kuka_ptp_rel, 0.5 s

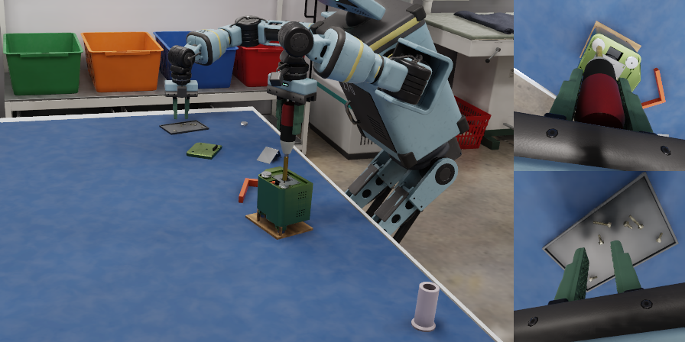R joints 120 45 -100 75 -88 79 -51, 605 -342 46, 0 -1 -100, -99 15 0, 26. L joints 141 61 -90 68 -87 109 -143, 541 519 283, 1 0 -100, 50 -87 1, 37. Torso joints 353. Base. Camera 1136 2005 807, -31 -88 -37, -95 31 5

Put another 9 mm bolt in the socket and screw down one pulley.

R: PTP_REL {A1 -0.02, A2 -0.09, A3 0.00, A4 -0.16, A5 0.03, A6 0.01, A7 -0.07}
L: PTP_REL {A1 -0.14, A2 -0.14, A3 -0.06, A4 -0.70, A5 -0.18, A6 -0.14, A7 -0.59}
L: GRIP(0.0)
